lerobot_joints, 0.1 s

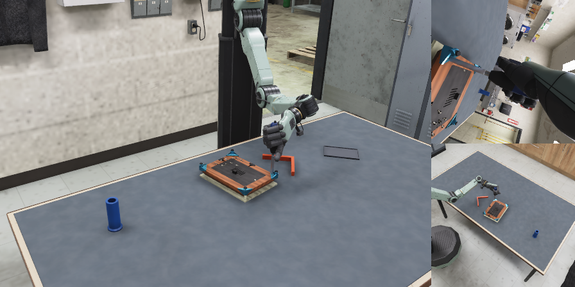R joints -16 37 73 -69 -73 -12, 791 -39 179, 3 -95 -32, 100 1 4, 0, tips 79 116 94, 28 46 99, 7 40 85, -15 40 75. Torso joints 537. Base. Camera 2132 -265 836, -90 5 -44, 5 100 1
{"j1.pos": -16.2, "j2.pos": 36.5, "j3.pos": 72.9, "j4.pos": -68.7, "j5.pos": -73.3, "j6.pos": -12.0, "grip.pos": 0, "thumb_x.pos": 79.3, "thumb_y.pos": 115.6, "thumb_z.pos": 93.9, "index_x.pos": 28.0, "index_y.pos": 46.1, "index_z.pos": 98.8, "middle_x.pos": 6.6, "middle_y.pos": 40.3, "middle_z.pos": 85.0, "ring_x.pos": -14.8, "ring_y.pos": 40.0, "ring_z.pos": 75.3, "t1.pos": 536.6, "forward.pos": 0.0, "left.pos": 0.0, "turn_left.pos": 0.0}

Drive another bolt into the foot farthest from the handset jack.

{"j1.pos": -16.3, "j2.pos": 36.5, "j3.pos": 72.3, "j4.pos": -69.1, "j5.pos": -73.2, "j6.pos": -11.5, "grip.pos": 0, "thumb_x.pos": 79.0, "thumb_y.pos": 114.5, "thumb_z.pos": 95.8, "index_x.pos": 28.7, "index_y.pos": 47.0, "index_z.pos": 89.3, "middle_x.pos": 6.6, "middle_y.pos": 43.7, "middle_z.pos": 76.6, "ring_x.pos": -14.9, "ring_y.pos": 42.7, "ring_z.pos": 70.4, "t1.pos": 536.4, "forward.pos": -0.2, "left.pos": 0.0, "turn_left.pos": 0.0}
